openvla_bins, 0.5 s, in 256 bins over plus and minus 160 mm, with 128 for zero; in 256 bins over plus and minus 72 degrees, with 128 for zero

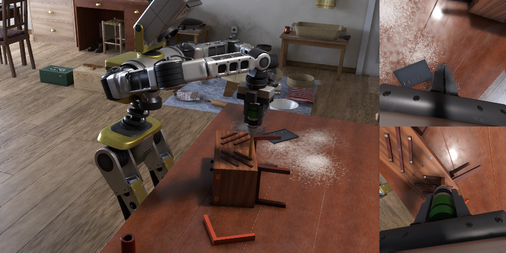R 211 -20 1478, -2 91 41, 86 22 -45, 37. L 318 -69 1887, -4 95 29, -100 -6 4, 2. Base. Camera 885, 2 -91 -41

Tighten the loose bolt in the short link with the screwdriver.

128 128 128 128 128 128 0 108 136 90 79 150 151 1 128 128 128
